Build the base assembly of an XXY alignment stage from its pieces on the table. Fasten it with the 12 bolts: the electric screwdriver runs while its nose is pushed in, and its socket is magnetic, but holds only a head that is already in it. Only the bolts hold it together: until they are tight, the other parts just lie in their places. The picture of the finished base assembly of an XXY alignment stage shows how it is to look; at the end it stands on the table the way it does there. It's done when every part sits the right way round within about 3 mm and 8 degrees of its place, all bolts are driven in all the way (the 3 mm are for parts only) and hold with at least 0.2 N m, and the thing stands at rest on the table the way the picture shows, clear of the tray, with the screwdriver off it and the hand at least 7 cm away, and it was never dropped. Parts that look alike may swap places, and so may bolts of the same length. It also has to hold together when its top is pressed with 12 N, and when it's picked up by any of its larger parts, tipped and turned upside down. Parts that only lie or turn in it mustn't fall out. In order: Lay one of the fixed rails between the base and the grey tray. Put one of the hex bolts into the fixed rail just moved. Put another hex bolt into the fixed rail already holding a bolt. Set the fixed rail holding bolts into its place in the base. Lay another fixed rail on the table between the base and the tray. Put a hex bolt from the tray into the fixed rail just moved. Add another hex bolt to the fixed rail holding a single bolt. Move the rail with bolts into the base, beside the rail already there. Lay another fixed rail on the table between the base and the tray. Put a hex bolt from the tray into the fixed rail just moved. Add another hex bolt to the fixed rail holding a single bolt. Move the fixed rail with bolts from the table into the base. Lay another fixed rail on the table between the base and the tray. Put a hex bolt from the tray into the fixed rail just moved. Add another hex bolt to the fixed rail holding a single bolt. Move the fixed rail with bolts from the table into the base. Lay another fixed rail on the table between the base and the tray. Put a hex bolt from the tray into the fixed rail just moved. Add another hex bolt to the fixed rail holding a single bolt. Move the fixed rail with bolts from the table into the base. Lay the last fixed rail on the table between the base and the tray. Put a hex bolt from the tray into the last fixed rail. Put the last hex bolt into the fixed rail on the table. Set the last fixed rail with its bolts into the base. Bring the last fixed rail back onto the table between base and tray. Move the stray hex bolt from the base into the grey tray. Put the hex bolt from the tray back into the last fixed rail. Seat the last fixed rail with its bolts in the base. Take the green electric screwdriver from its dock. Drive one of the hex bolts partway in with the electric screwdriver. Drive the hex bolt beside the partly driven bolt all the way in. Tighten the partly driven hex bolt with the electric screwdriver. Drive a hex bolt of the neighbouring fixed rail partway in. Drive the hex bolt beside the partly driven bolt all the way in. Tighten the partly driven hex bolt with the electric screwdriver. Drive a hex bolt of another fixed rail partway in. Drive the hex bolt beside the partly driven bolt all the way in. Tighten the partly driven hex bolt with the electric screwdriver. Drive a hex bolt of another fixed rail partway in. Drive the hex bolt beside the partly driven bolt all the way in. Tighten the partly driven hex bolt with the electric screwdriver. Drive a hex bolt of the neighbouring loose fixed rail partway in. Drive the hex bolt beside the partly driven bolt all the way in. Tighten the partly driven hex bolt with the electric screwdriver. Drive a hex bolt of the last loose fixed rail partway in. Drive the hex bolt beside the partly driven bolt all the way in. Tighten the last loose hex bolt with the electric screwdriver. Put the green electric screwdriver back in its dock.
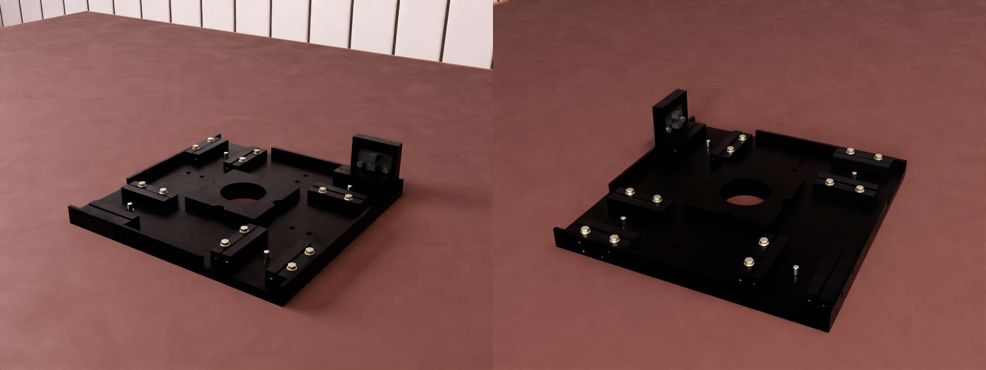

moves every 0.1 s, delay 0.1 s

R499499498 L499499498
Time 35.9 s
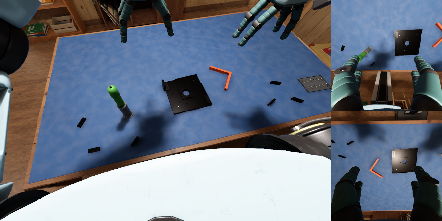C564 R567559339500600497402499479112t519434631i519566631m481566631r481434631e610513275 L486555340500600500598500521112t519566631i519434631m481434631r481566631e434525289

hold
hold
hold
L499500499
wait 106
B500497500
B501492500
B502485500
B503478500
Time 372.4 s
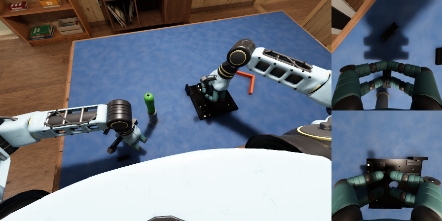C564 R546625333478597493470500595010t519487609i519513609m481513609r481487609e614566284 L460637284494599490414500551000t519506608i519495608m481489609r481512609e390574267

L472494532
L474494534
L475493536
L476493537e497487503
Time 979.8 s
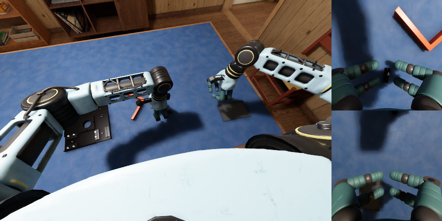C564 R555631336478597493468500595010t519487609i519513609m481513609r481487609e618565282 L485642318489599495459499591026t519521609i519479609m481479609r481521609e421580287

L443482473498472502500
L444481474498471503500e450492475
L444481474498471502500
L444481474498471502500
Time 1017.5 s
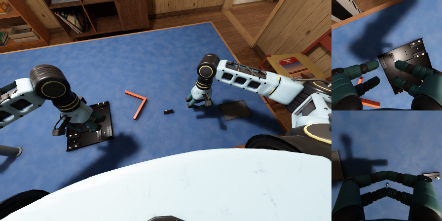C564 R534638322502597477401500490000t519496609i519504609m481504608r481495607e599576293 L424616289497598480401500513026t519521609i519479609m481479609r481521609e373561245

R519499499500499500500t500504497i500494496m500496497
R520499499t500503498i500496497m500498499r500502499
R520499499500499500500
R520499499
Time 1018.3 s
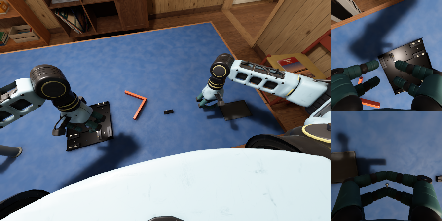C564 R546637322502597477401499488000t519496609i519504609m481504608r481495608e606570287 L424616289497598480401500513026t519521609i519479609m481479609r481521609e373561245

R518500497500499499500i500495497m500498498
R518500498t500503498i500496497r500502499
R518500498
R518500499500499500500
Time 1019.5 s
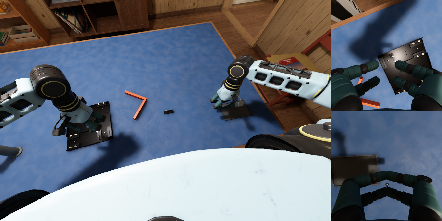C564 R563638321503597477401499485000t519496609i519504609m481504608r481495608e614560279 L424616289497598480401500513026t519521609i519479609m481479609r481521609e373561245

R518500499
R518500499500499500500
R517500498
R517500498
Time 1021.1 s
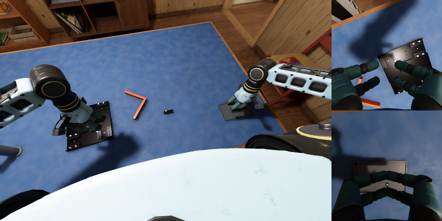C564 R583642320503597477402499482000t519496609i519504609m481504608r481495608e617552273 L424616289497598480401500513026t519521609i519479609m481479609r481521609e373561245

R511506499t500503498i500496498r500502499
R509505499i500495497m500497498
R507504499500499500500t500504497i500495496r500503498
R505503499m500496497r500504498
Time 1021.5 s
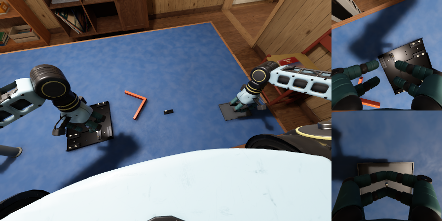C564 R587644320504597477402499482000t519496609i519504609m481504608r481495608e618551272 L424616289497598480401500513026t519521609i519479609m481479609r481521609e373561245

Ri500494496r500504497
Rt500504497i500494496
Rt500503498i500496498m500498499r500502499
hold
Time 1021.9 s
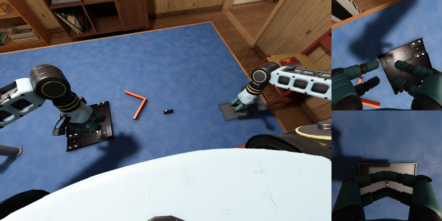C564 R588644320504597477402499481000t519496609i519504609m481504608r481495607e618551272 L424616289497598480401500513026t519521609i519479609m481479609r481521609e373561245

Ri500497498m500499499r500501500
Ri500496497m500498498r500502499
Rr500502498
Ri500495496m500497497r500503497
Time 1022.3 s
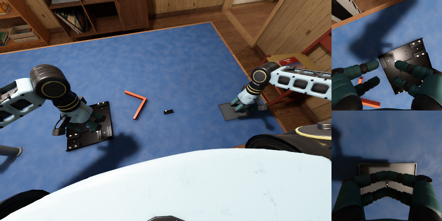C564 R588644320504597477402499481000t519496609i519504609m481505608r481495608e618551272 L424616289497598480401500513026t519521609i519479609m481479609r481521609e373561245

Rt500504497i500494496m500496497
Rr500504498
Ri500495497m500497498r500502499
Rt500503498i500496497m500498498
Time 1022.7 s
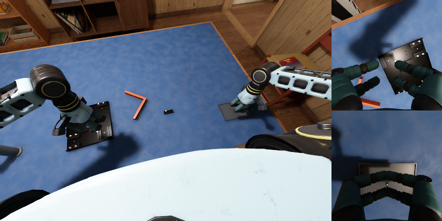C564 R588644320504597477402499481000t519496609i519504609m481504608r481495607e618551272 L424616289497598480401500513026t519521609i519479609m481479609r481521609e373561245

hold
hold
hold
Rm500497498
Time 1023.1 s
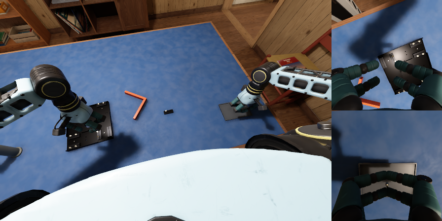C564 R588644320504597477402499481000t519496609i519504609m481505608r481495607e618551272 L424616289497598480401500513026t519521609i519479609m481479609r481521609e373561245

Ri500495497
Rt500504497i500495496m500496497r500503498
Ri500494496
Rt500503498i500496497m500497498r500502499
Rm500498499
hold
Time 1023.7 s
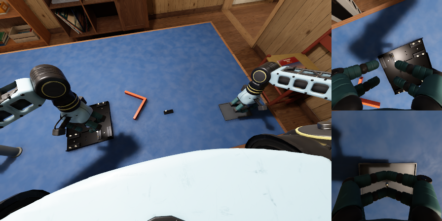C564 R588644320504597477402499481000t519496609i519504609m481504608r481495608e618551272 L424616289497598480401500513026t519521609i519479609m481479609r481521609e373561245

Ri500497498r500501499
Ri500496497
Rm500497498r500502499
Ri500495497r500503498
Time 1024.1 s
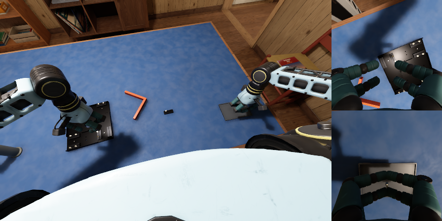C564 R588644320504597477402499481000t519496609i519504609m481505608r481495608e618551272 L424616289497598480401500513026t519521609i519479609m481479609r481521609e373561245

Rt500504497i500494496m500496497
Rr500504497
hold
Rt500503498i500496497m500498498r500502499
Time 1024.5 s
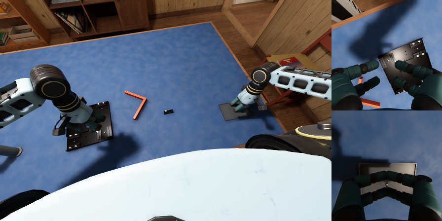C564 R588644320504597477402499481000t519496609i519504609m481504608r481495607e618551272 L424616289497598480401500513026t519521609i519479609m481479609r481521609e373561245

hold
Rt500502498i500497498m500499499r500501499
Rt500503498i500496498m500498499
Ri500495497m500497498r500502499
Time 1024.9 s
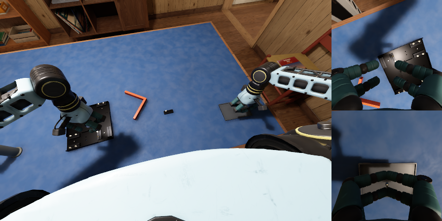C564 R588644320504597477402499481000t519496609i519504609m481505608r481495608e618551272 L424616289497598480401500513026t519521609i519479609m481479609r481521609e373561245

Rt500504497i500495496m500496497r500503498
Ri500494496
hold
Rt500503498i500496497m500498498r500502499
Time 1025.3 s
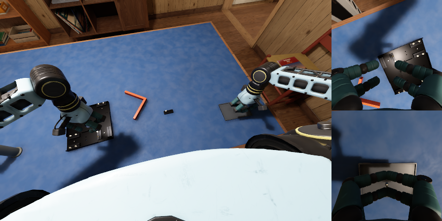C564 R588644320504597477402499481000t519496609i519504609m481504608r481495608e618551272 L424616289497598480401500513026t519521609i519479609m481479609r481521609e373561245

hold
hold
Rm500498499
Rm500497498
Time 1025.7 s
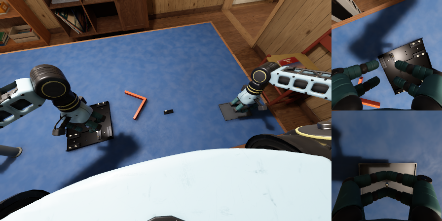C564 R588644320504597477402499481000t519496609i519504609m481504608r481495608e618551272 L424616289497598480401500513026t519521609i519479609m481479609r481521609e373561245

Ri500495497r500503498
Rt500504497i500495496m500496497
Ri500494496r500504497
hold
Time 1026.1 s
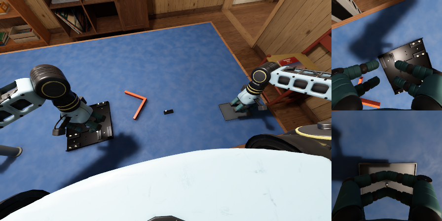C564 R588644320504597477402499481000t519496609i519504609m481504608r481495608e618551272 L424616289497598480401500513026t519521609i519479609m481479609r481521609e373561245

Rt500503498i500496497m500498498r500502499
hold
Ri500497498m500499499r500501500
Ri500496498m500498499r500501499
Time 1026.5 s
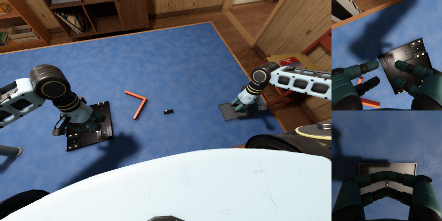C564 R588644320504597477402499481000t519496609i519504609m481505608r481495608e618551272 L424616289497598480401500513026t519521609i519479609m481479609r481521609e373561245

Ri500496497m500497498r500502498
Ri500495497r500503498
R500501499t500504497i500494496m500496497
R500504499r500504498
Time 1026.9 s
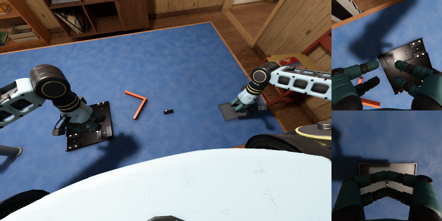C564 R588644320504597477402499481000t519496609i519504609m481504608r481495608e618551272 L424616289497598480401500513026t519521609i519479609m481479609r481521609e373561245

R500508499t500505496i500493495m500495496r500504497
R500511499500500499500t500503498i500496497m500498498r500502499
R500514499
R500514499
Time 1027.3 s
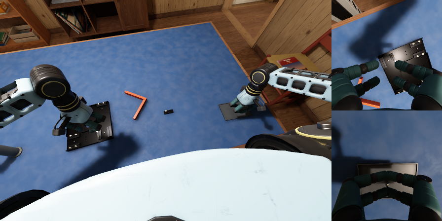C564 R588647320504597477402500481000t519496609i519504609m481504608r481495608e617553273 L424616289497598480401500513026t519521609i519479609m481479609r481521609e373561245

R499513499i500497498m500498499r500501500
R500511499i500496497m500498498r500502499
R500508499m500497498
R500506499i500495497r500502498
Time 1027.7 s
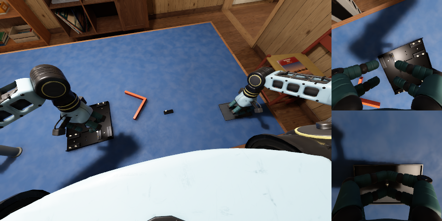C564 R588651320504597477402500481000t519496609i519504609m481505608r481495608e617555274 L424616289497598480401500513026t519521609i519479609m481479609r481521609e373561245

Ri500495496m500496497r500503497
Ri500495497m500497498r500502498
R500500499i500495496m500496497r500503498
Ri500496497m500498498r500501499
